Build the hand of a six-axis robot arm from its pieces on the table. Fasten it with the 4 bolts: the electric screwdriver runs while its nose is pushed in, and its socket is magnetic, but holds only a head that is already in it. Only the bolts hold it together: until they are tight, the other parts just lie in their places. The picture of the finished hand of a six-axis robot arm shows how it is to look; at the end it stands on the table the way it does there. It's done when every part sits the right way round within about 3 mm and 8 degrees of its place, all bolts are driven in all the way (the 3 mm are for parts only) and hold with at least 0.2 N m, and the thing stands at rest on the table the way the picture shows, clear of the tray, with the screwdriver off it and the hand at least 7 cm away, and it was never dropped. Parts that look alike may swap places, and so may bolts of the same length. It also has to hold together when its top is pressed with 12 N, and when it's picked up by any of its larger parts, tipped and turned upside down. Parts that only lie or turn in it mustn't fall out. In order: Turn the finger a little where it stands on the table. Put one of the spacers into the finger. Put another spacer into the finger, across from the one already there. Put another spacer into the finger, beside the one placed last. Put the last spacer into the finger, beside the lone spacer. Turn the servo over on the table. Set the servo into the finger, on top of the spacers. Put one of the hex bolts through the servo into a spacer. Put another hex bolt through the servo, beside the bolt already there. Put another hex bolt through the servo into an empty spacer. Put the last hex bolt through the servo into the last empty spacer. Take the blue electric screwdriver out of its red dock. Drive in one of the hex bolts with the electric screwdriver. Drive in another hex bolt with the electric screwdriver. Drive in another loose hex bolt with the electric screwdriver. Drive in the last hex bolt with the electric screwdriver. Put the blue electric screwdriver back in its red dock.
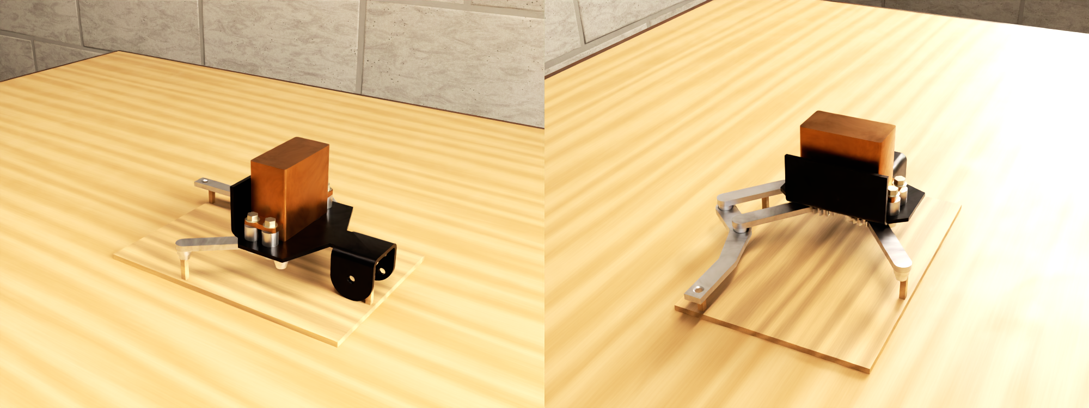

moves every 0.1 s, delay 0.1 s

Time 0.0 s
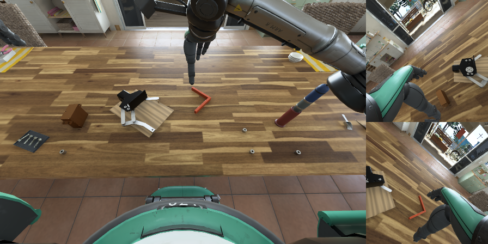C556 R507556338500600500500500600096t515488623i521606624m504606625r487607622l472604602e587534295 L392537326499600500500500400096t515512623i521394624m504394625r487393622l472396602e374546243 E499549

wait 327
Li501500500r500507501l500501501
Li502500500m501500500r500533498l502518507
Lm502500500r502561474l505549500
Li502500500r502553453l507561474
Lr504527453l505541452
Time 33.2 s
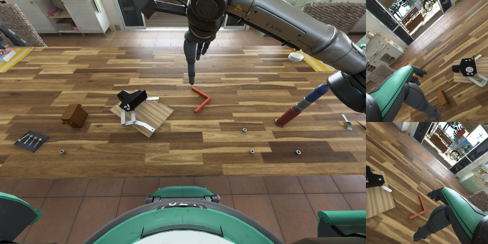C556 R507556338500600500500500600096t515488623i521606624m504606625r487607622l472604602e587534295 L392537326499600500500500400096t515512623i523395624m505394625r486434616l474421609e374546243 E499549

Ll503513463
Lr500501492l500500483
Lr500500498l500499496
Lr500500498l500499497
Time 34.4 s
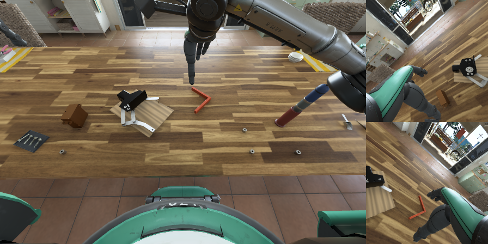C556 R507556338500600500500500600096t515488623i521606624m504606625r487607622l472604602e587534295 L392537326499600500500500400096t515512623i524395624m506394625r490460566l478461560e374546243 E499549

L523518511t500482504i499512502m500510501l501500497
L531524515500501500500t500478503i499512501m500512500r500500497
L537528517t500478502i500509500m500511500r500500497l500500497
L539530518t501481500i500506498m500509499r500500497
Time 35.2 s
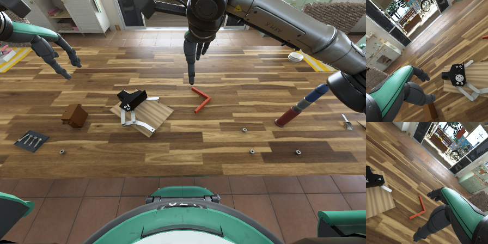C556 R507556338500600500500500600096t515488623i521606624m504606625r487607622l472604602e587534295 L416556337499600500498500400042t516475626i522420627m506415625r490460560l479460554e376549250 E499549

L541531518t499511498i501497499m500502500
L540531518501501500500t500508499i500492500m500496500r500500502l500500502
L540532518501501500500i500492500r500500502
L538533518r500500502l500500502
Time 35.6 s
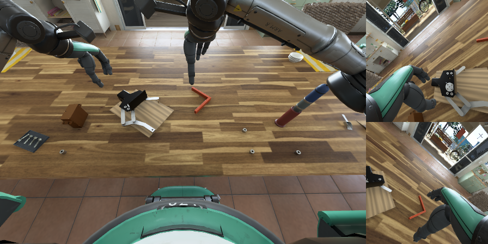C556 R507556338500600500500500600096t515488623i521606624m504606625r487607622l472604602e587534295 L433569344499600500497500400056t515488625i524418626m506418625r490460563l479460557e384558260 E499549

L533536515r500500502
L525539511
L515536506r500500501l500501501
L506527502
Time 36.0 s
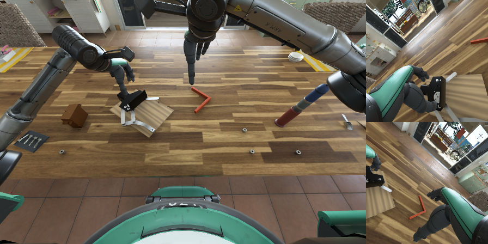C556 R506556338500600500500500600096t515488623i521606624m504606625r487607622l472604602e587534295 L447584350499600500496500400064t515493625i523414626m507414625r490460565l478460559e393566266 E499549

R500499499 L501516500
hold
hold
hold
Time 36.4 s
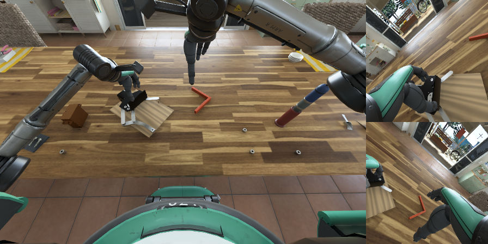C556 R507556338500600500500500600096t515488623i521606624m504606625r487607622l472604602e587534295 L448592351499600500496500400064t515493625i523414626m507414625r490460566l478461560e394569265 E499549

L500499500500501500500
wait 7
L500500499
hold
hold
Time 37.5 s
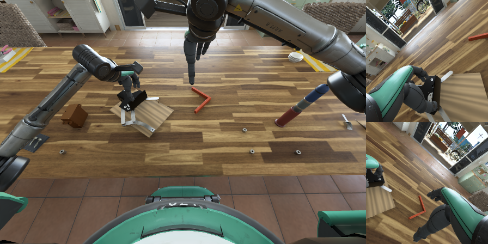C556 R507556338500600500500500600096t515488623i521606624m504606625r487607622l472604602e587534295 L448592351499600500496500400064t515493625i523414626m507414625r490460566l478461560e393569265 E499549

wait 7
L500504500
L501512501
L502520501500499500500
L502523500
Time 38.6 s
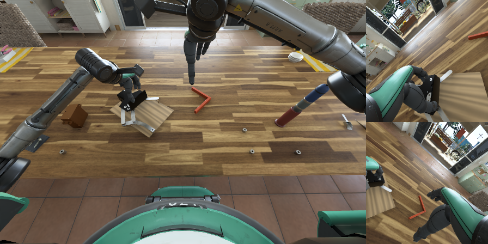C556 R507556338500600500500500600096t515488623i521606624m504606625r487607622l472604602e587534295 L448595351499600500496500400064t515493625i523414626m507414625r490460566l478461560e394569264 E499549

L500519500500502500500
L499512500500507500500
L499506500500512500500
L500502499500516500500
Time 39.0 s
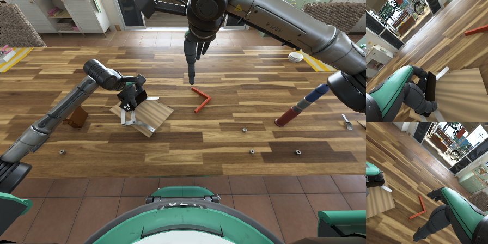C556 R507556338500600500500500600096t515488623i521606624m504606625r487607622l472604602e587534295 L449602351499600500490500400064t515493625i523414626m507414625r490460566l478461560e394571262 E499549

L500500500501518500500
L500499500501519500500
L502499500500519499500
L504499500500519499500i502501500
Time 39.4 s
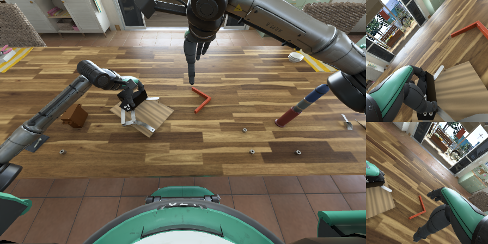C556 R507556338500600500500500600096t515488623i521606624m504606625r487607622l472604602e587534295 L448602351499600501466500406065t516493625i522413626m507414625r490460566l478461560e391569261 E499549

L505499501500519500500t498497500i503500500m500502500
L506499501500520500500t495491500i503503500m500504500r500499498l501499498
L506499501500521500500t493488499i503504500m500505499r500500497
L505500501500521500500l501499497
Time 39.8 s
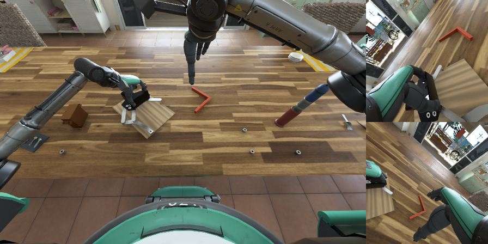C556 R507556338500600500500500600096t515488623i521606624m504606625r487607622l472604602e587534295 L450602352499600500444500417063t524492625i520412625m506416625r490460564l479461559e391568262 E499549

L505500501500522500500t491492500m500501500r500500497
L506500501500522499500t490497500m500498500r500500497l500500498
L506500500500522499500t489498500r500500497l500500498
L506500500500522500500t488499500i505503500m500497500r499499499
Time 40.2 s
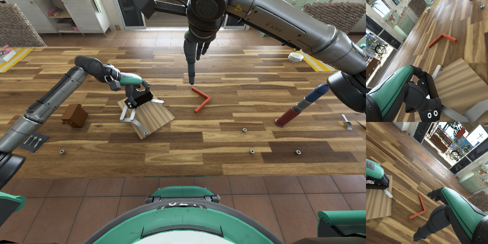C556 R507556338500600500500500600096t515488623i521606624m504606625r487607622l472604602e587534295 L452602353500600500425500434060t528490624i519413625m506417625r491460561l479460556e393567265 E499549

L505500500500523500500t488499500
L505500500500523500500t487500500r500499502l500500501
L504500499500522500500l500500502
L504500499500519500500i504501501r500500502
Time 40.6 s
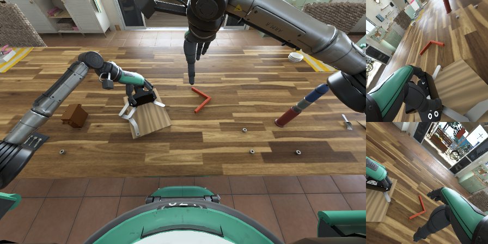C556 R507556338500600500500500600096t515488623i521606624m504606625r487607622l472604602e587534295 L453602353499600500410499456062t528492624i519414625m506415625r490459561l479460555e396567270 E499549

L503500499500515500500r500500502l500501502
Lt489499500i504500500m500499500
Lr500500502
Lt490500500
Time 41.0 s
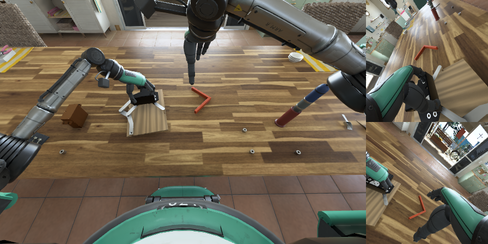C556 R507556338500600500500500600096t515488623i521606624m504606625r487607622l472604602e587534295 L454602352500600500405500469063t525492624i520414625m506414625r490459564l478461558e398567272 E499549

Ll501500501
hold
L500500500500502500500
L500500499500497500500
L499500499500490500500
L499498499500484500500
L500495500500481500500
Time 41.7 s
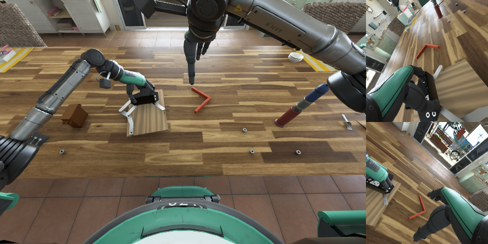C556 R507556338500600500500500600096t515488623i521606624m504606625r487607622l472604602e587534295 L454602352499600500408499461063t521492624i522414625m506414625r490459565l479461559e397567271 E499549

L500486501500485500500
L500477501500492500500t498501500r500501501l500500501
L500473500
L500477500
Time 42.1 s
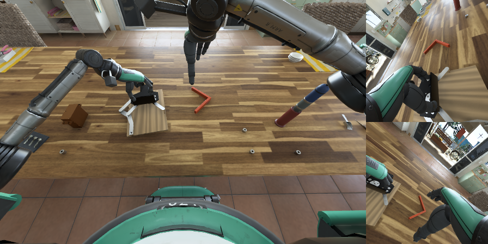C556 R507556338500600500500500600096t515488623i521606624m504606625r487607622l472604602e587534295 L454597353499600500418500443063t516492624i524414625m506414625r490459565l479461559e394566269 E499549

L501486500
hold
hold
hold
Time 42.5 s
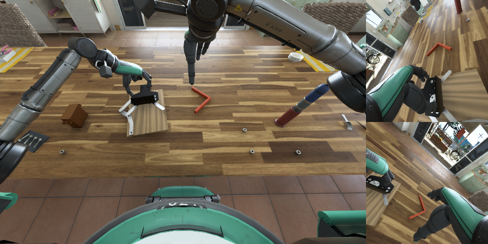C556 R507556338500600500500500600096t515488623i521606624m504606625r487607622l472604602e587534295 L455591353499600500418499443064t515493624i524414625m506414625r490460566l479461559e394564270 E499549

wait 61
L500494499
L500487499
L499482500
L499481500
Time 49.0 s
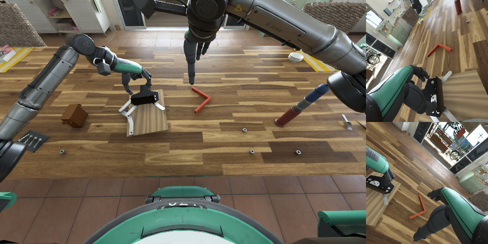C556 R507556338500600500500500600096t515488623i521606624m504606625r487607622l472604602e587534295 L455588352499600500418499443064t515493624i524414625m506414625r490460566l479461559e394564271 E499549

L500486500
L500493499
hold
hold
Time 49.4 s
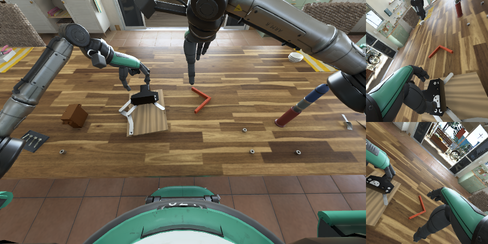C556 R507556338500600500500500600096t515488623i521606624m504606625r487607622l472604602e587534295 L454583352499600500418499443064t515493624i524414625m506414625r490460566l479461559e394562272 E499549

L500500500
hold
B500499500
B498493500
B496481500
B493467500
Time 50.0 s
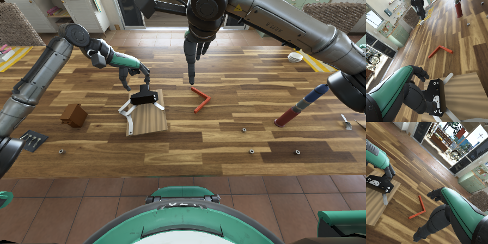C556 R507556338500600500500500600096t515488623i521606624m504606625r487607622l472604602e587533295 L455584352500600500418500443064t515493624i524414625m506414625r490460566l479461559e394562272 E499549

B492457500
B490452500
B491454500
B492460500
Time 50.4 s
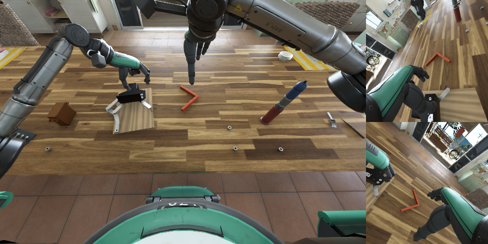C556 R506556338500600500500500600096t515488623i521606624m504606625r487607622l472604602e583533295 L454583352499600500418499443064t515493624i524414625m506414625r490460566l479461559e391562273 E499549

B494472500
B496485500
hold
hold
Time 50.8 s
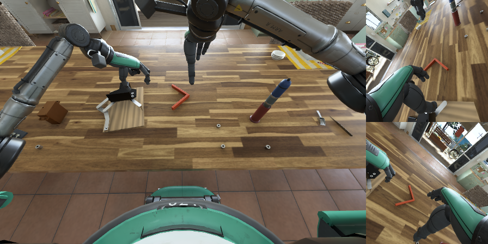C556 R506556338499600500500500600096t515488623i521606624m504606625r487607622l472604602e585534295 L454583352499600500418499443064t515493624i524414625m506414625r490460566l479461559e393562272 E499549

hold
hold
hold
hold
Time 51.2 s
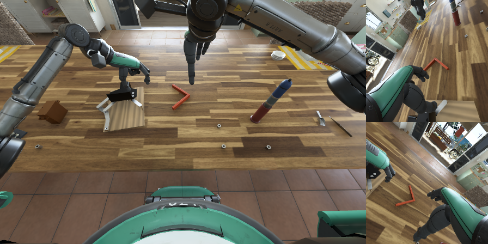C556 R507556338500600500500500600096t515488623i521606624m504606625r487607622l472604602e587534295 L454583352499600500418499443064t515493624i524414625m506414625r490460566l479461559e394562272 E499549

hold
hold
hold
hold
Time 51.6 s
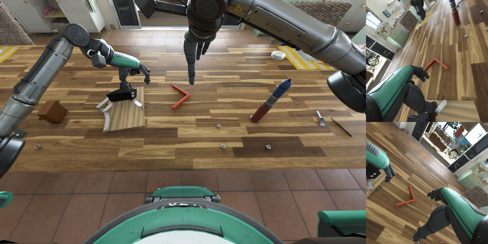C556 R507556338500600500500500600096t515488623i521606624m504606625r487607622l472604602e587534295 L454583352499600500418499443064t515493624i524414625m506414625r490460566l479461559e394562272 E499549

hold
hold
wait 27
R504499500 L504500499t500499500i500501500m500501500
R512499500500501500500 L511502496
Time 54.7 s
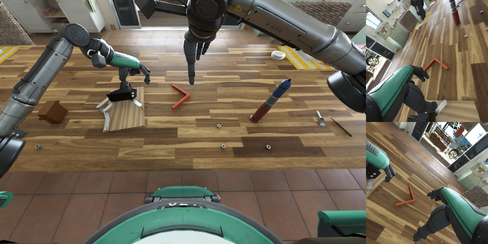C556 R507556338500600500500500600096t515488623i521606624m504606625r487607622l472604602e587534295 L454583352499600500418499443064t515493624i524414625m506414625r490460566l479461559e394562272 E499549

R524497500500503500500 L523505493500501500500m500500501
R536495499500504500500 L535508490t500492500i500504500m500503500
R546493499500505500500 L545510487500501500500t501484499i499508500m500507499r500500498l500500498
R552494498500505500500 L549511486500501500500t502475497i499513500m500512498r500500497
